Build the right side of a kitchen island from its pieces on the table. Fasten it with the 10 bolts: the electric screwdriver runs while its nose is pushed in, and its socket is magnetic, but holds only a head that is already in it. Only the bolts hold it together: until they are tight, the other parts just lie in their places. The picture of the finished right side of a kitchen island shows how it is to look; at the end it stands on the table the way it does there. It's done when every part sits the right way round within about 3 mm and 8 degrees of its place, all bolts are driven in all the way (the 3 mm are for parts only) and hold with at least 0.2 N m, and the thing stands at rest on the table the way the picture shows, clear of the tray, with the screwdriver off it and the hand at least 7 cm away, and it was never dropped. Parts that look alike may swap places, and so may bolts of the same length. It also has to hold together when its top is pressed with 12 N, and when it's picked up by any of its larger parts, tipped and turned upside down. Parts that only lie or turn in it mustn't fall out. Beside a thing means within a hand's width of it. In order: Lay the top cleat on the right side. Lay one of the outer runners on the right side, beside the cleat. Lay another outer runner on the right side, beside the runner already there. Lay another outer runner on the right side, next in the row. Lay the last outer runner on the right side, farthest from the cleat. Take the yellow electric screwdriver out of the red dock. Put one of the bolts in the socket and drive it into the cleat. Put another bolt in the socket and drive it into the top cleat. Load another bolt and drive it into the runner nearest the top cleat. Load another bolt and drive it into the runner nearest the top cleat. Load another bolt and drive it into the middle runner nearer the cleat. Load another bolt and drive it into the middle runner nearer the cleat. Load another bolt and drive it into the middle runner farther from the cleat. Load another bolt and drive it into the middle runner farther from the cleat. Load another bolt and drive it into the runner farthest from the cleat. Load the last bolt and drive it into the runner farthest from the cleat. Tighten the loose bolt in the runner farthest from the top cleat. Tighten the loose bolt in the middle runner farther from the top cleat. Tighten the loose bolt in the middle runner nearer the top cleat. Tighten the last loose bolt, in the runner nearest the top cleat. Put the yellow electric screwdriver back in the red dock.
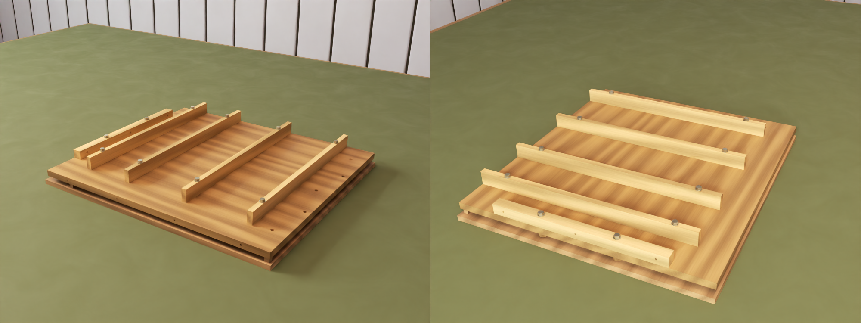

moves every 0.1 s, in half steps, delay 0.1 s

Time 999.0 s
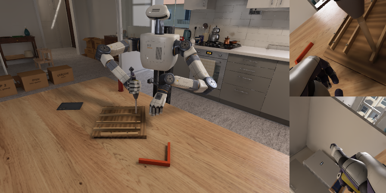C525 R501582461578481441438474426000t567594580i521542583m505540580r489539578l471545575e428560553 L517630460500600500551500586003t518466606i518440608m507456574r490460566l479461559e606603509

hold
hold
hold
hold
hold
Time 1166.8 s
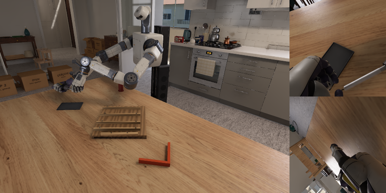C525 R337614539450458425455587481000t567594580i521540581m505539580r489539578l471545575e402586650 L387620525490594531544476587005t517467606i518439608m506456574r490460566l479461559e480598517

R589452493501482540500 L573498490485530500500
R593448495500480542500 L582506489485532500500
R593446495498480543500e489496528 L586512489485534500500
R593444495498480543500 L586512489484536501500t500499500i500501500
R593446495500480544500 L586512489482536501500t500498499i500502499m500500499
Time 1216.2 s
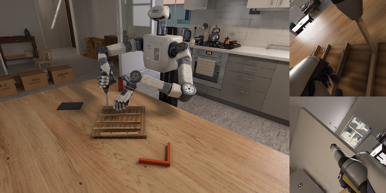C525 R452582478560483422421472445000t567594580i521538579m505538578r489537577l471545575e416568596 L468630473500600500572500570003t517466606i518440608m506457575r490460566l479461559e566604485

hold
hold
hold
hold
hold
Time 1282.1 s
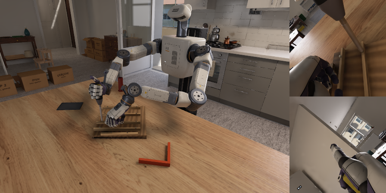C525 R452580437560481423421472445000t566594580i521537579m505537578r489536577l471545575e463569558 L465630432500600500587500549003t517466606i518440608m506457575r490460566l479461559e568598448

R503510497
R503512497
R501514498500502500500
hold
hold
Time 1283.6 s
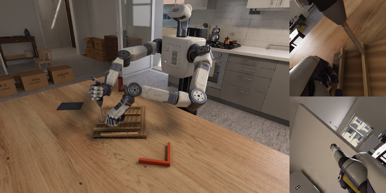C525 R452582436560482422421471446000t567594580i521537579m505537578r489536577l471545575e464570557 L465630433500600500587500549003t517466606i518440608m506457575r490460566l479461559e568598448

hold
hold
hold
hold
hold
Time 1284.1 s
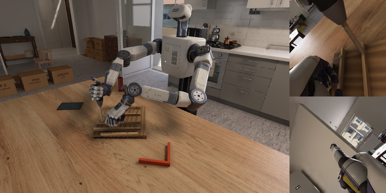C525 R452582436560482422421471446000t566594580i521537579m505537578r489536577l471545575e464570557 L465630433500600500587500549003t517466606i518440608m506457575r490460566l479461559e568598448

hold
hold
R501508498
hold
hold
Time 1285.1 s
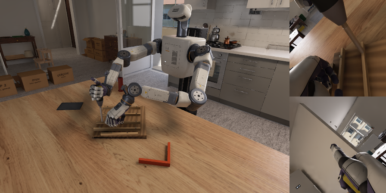C525 R453582436560483422421471446000t566594580i521537578m505536578r489536577l471545575e464570557 L465630433500600500587500549003t517466606i518440608m506457575r490460566l479461559e568598448

hold
hold
Rr500501493
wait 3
L505500503
R499504502 L522500515
R501504503 L541498526
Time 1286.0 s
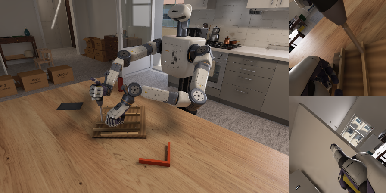C525 R452582436560482422421471446000t566594580i521537578m505536578r489536577l471545575e464570557 L465630433500600500587500549003t517466606i518440608m506457575r490460566l479461559e569598447

R506502505498500504500 L557498539
R520506505499500511500 L560496541
R538510504499500522500 L551496537
R554516503499500530500 L535496525
R561522502498500537500 L516500514
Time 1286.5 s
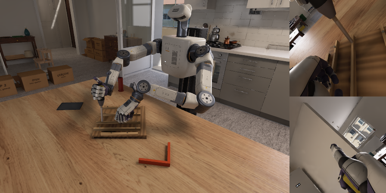C525 R457582437562488422424463446000t566594580i521537578m505536578r489536577l471545575e463570559 L478629442499600499587501549003t517466606i518440608m506457575r490460566l479461559e580601446

R561526502500500538500
R557528500500500538500 L500502500
R548528500500500533500
R537526502499500526500
R525518503501498518500
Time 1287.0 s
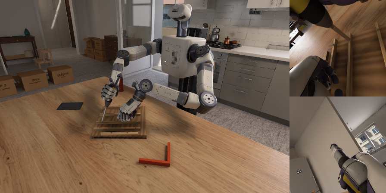C525 R471588437563506422438442446000t566594580i521537578m505536578r489536577l471545575e462570560 L479629443500600500587500549003t517466606i518440608m506457575r490460566l479461559e581601446

R513510501
R504502500500500504500
R500494500 L500500500
R499492502e498488499
R499490502
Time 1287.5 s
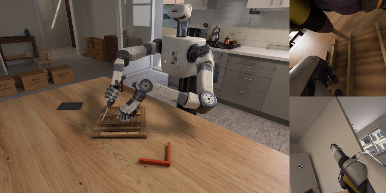C525 R474589437562509422442439446000t566594580i521537578m505536578r489536577l471545575e462570560 L479629443500600500587500549003t517466606i518440608m506457575r490460566l479461559e581601446

hold
hold
hold
hold
R500498500
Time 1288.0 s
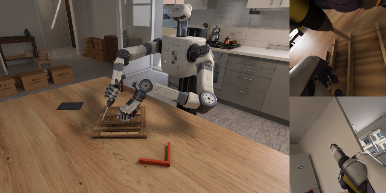C525 R473588437562509422442439446000t566594580i521537578m505536578r489536577l471545575e462569560 L479629443500600500587500549003t517466606i518440608m506457575r490460566l479461559e581601446

hold
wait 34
R500494500 L496498498
R497472501 L482498496500502500500
R485450504501502498500 L462494491500504500500
R451440510501504489500 L440492488500506500500
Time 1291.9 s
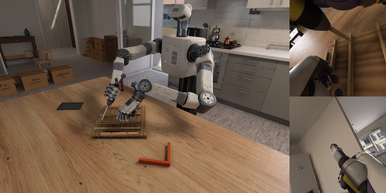C525 R473584437562508422441439447000t566594580i521537578m505536578r489536577l471545575e461567561 L476629442500600500588500548003t517466606i518440608m506457575r490460566l479461559e578600446

R417448517499508478500 L422490482500510500500
R394456519500510471500 L412492481500510500500
R390462518498512471500 L406492479499510502500
R390460518498512471500 L404488480499510502500
R396462520499512469500 L408486480499512502500
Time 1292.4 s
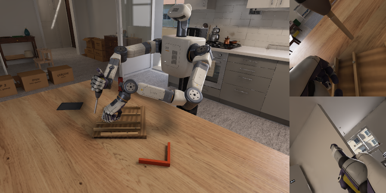C525 R449573441556494417425453453000t566594580i521537578m505536578r489536577l471545575e458563565 L455627437500600500591500541003t517466606i518440608m506457575r490460566l479461559e558595450

R398462521499512469500 L414486482499510502500
R408468519499510473500 L426490483497510501500
R424472516498508479500 L444492487
R447478511500506485500 L461494489499504502500
R473486505 L480496495499502502500
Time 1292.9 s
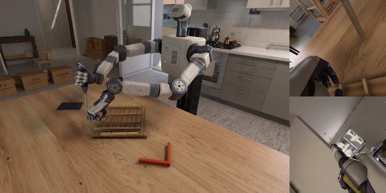C525 R429566445547482414414470459000t566594580i521537578m505536578r489536577l471545575e456561567 L439625433500600500594500534003t517466606i518440608m506457575r490460566l479461559e542586457

hold
R500498500500502500500
hold
hold
hold
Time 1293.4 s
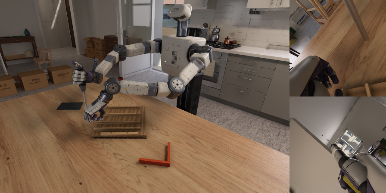C525 R427565445546481413413471460000t566594580i521537578m505536578r489536577l471545575e456562567 L438624433500600500594500534003t517466606i518440608m506457575r490460566l479461559e541586457

R502498501502500501500
B500500506
B499501521
B499502539
B500502551
B500502552
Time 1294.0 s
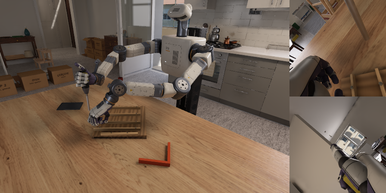C525 R440565432554481418417471452000t566594580i521537578m505536578r489536577l471545575e458561556 L452624420500600499591500542003t517466606i518440608m506457575r490460566l479461559e552586454

B500502543
B500501524
hold
hold
R497498503
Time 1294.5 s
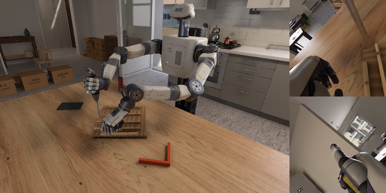C525 R452565421560481422421472446000t566594580i521537578m505536578r489536577l471545575e460561546 L465624411500600500587501549003t517466606i518440608m506457575r490460566l479461559e562586452

hold
hold
hold
L500498500
hold
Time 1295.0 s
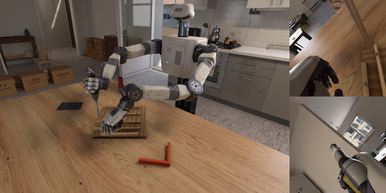C525 R452565421560481422421472446000t566594580i521537578m505536578r489536577l471545575e460561546 L465624411500600500587500549003t517466606i518440608m506457575r490460566l479461559e562586452

hold
hold
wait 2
R501508503 L500506500
R501526503 L500516500
R500542504 L500526500
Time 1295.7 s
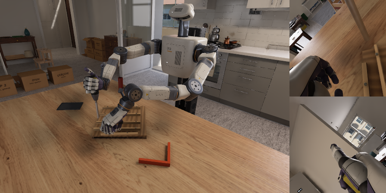C525 R452567421560481422421472446000t566594580i521537578m505536578r489536577l471545575e460562546 L465626410500600500587500549003t517466606i518440608m506457575r490460566l479461559e562586453

R501542503 L500528500
R500532500 L500524500
R500518500
R500510500
R502506501
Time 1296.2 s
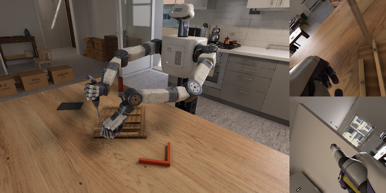C525 R452574421560481422421472446000t566594580i521537578m505536578r489536577l471545575e462567545 L464630410500600500587500549003t517466606i518440608m506457575r490460566l479461559e562588453

R502506501 L502500501
R500506500 L502500501
R500506500
hold
hold
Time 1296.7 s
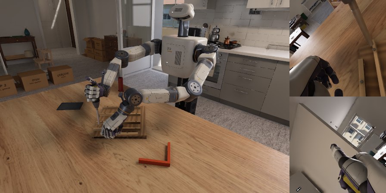C525 R452576421560481422421472446000t566594580i521537578m505536578r489536577l471545575e462568544 L464630410500600500587500549003t517466606i518440608m506457575r490460566l479461559e562588453

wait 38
R502502501
R502506501
R502510501
R502510501
R502510501
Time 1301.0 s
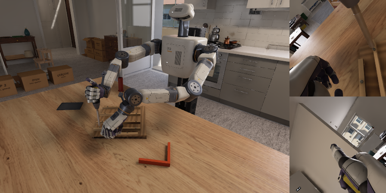C525 R452578421560481422421472446000t566594580i521537578m505536578r489536577l471545575e463569544 L464630410500600500587500549003t517466606i518440608m506457575r490460566l479461559e562588453

R502508501
R502508501
R502508501
R503510499
R503512497
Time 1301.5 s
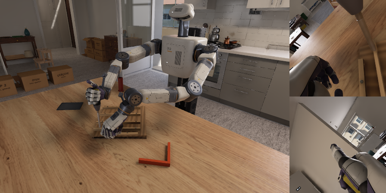C525 R453580421560481422421471446000t566594580i521537578m505536578r489536577l471545575e463570544 L464630410500600500587500549003t517466606i518440608m506457575r490460566l479461559e562588453

R502516496
R502518496
hold
hold
R500512500
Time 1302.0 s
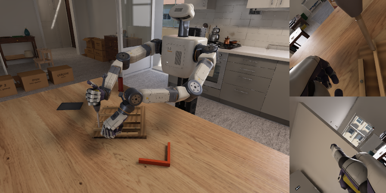C525 R453581421560482422421470446000t566594580i521537578m505536578r489536577l471545575e464571543 L465630411500600500587501549003t517466606i518440608m506457575r490460566l479461559e562588453

hold
R503512497
hold
hold
R500510500
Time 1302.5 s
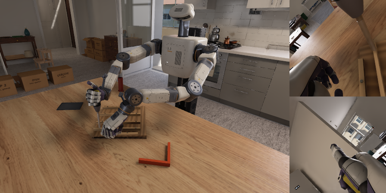C525 R453581421560483422421471446000t566594580i521537578m505536578r489536577l471545575e464571543 L465630411500600500587500549003t517466606i518440608m506457575r490460566l479461559e562588453

hold
hold
hold
hold
hold
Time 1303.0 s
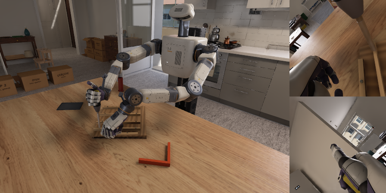C525 R453581421560482422421471446000t566594580i521537578m505536578r489536577l471545575e464571543 L465630411500600500587501549003t517466606i518440608m506457575r490460566l479461559e562588453

R501510498
hold
hold
R502510501
hold
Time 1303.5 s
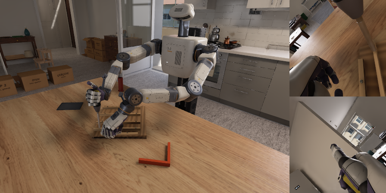C525 R453581421560483422421471446000t566594580i521537578m505536578r489536577l471545575e464571543 L465630411500600500587501549003t517466606i518440608m506457575r490460566l479461559e562588453

hold
R501510498
hold
hold
hold
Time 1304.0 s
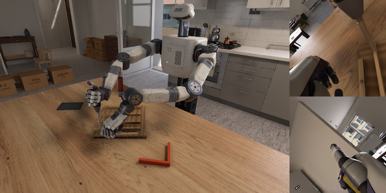C525 R453582421560482422421471446000t566594580i521537578m505536578r489536577l471545575e465571542 L465630411500600500587501549003t517466606i518440608m506457575r490460566l479461559e562588453

hold
hold
hold
hold
hold
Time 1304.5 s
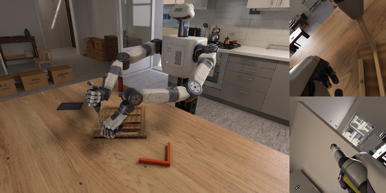C525 R453582421560482422421471446000t566594580i521537578m505536578r489536577l471545575e465571542 L465630411500600500587501549003t517466606i518440608m506457575r490460566l479461559e562588453

hold
hold
hold
hold
hold
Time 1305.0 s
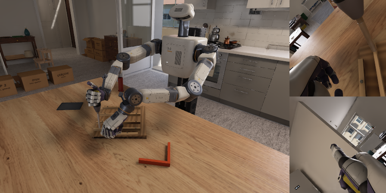C525 R453582421560482422421471446000t566594580i521537578m505536578r489536577l471545575e465571542 L465630411500600500587501549003t517466606i518440608m506457575r490460566l479461559e562588453

hold
hold
hold
hold
R500512500
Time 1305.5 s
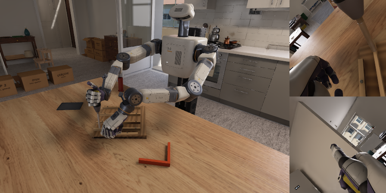C525 R453582421560482422421471446000t566594580i521537578m505536578r489536577l471545575e465571542 L465630411500600500587501549003t517466606i518440608m506457575r490460566l479461559e562588453

R500514500
R501516498
hold
hold
R500510500
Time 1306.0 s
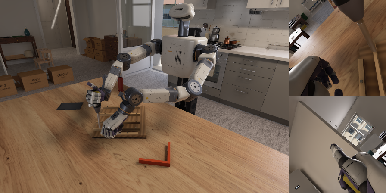C525 R453582421561483422422471445000t566594580i521536578m505536578r489535577l471545575e465572542 L465630411500600500587501549003t517466606i518440608m506457575r490460566l479461559e562588453

Rm500501493
hold
hold
hold
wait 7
R500508500 L509502495
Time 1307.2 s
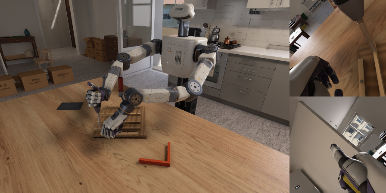C525 R453582421561483422422471445000t566594580i521536578m505536578r489536577l471545575e465572542 L465630411500600500587501549003t517466606i518440608m506457575r490460566l479461559e562588453

R497504501 L523500493
R501502503498500499500 L540498490
R507504503498500504500 L547496489
R524508505498500514500 L545496488
R542512504499500526500 L535498490
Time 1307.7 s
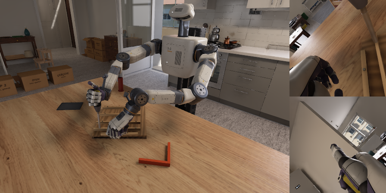C525 R455582421561484422423467446000t566594580i521536578m505536578r489536577l471545575e464571543 L473629408500600499587501549003t517466606i518440608m506457575r490460566l479461559e571591450

R558520503500500533500 L520498494
R565524503498500537500 L510502498
R565530503498500537500
R560530504499500535500
R547528502500500529500
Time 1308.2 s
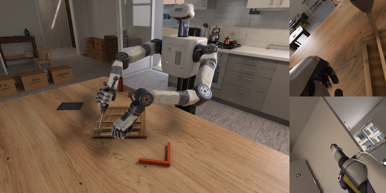C525 R469587422563502422435446446000t566594580i521536578m505536578r489536577l471545575e462571545 L476629408500600500587501549003t517466606i518440608m506457575r490460566l479461559e573592449

R535522501501500522500
R520514500500500513500
R511506501501500507500
R503498499
R500492500
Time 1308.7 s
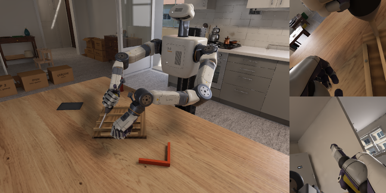C525 R474590422562509422442439446000t566594580i521536578m505536578r489536577l471545575e462572545 L476629408500600500587500549003t517466606i518440608m506457575r490460566l479461559e573592449

R500490500
L500498500
hold
hold
R500498500
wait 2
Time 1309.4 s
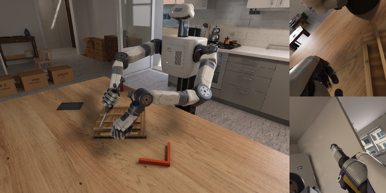C525 R474588422562508422442439446000t566594580i521536578m505536578r489536577l471545575e462571546 L476629408500600500587500549003t517466606i518440608m506457575r490460566l479461559e573592449

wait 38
R499492502 L500498504
R500472504 L501492522500504500500
R497450516500498500500e476464520 L502482543500506500500
R498442547502496496500 L504472568500510500500
R498444581502494492500 L503466583500512500500
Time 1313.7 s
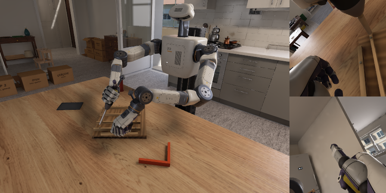C525 R474581425563508423441440446000t566594580i521536578m505536578r489536577l471545575e457566550 L476626414500600500589501546003t517466606i518440608m506457575r490460566l479461559e576593449

R500454606503492488500 L504464592500512500500
R499456612503490488500e443466604 L501462593500512500500
R502458615504490486500 L503462594503514499500
R502458615502490486500e461466608 L503462594503514499500
R500458615501490487500 L502462596503514499500
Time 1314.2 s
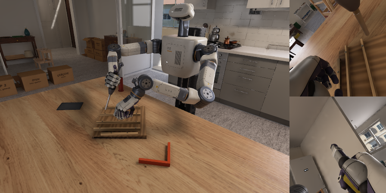C525 R474571451568502427438448441000t566594580i521536578m505536578r489536577l471545575e444559575 L477617436500600500593501537003t517466606i518440608m506457575r490460566l479461559e578595450

R497458616501490487500 L503460598500514500500
R500462615503490488500 L507462600500514500500
R502466611502490486500 L506462597500514500500e482502501
R502464611502490486500e499474607 L504462597501514498500
R501466613502490486500 L503462594501514498500e469496505
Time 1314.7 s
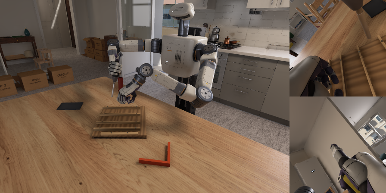C525 R474562478573495432437456436000t566594580i521536578m505536578r489536577l471545575e441554602 L478609460499600499597501526003t517466606i518440608m506457575r490460566l479461559e575595451

R500462615501490487500e512470611 L503458594501514498500
R502470615503490488500 L505466595501514498500e462502511
R500460615503490488500e531476618 L501456593502514501500
R500466615504490486500 L505466590500514500500e456498515
R500460610502490486500e548488615 L504460588500512500500
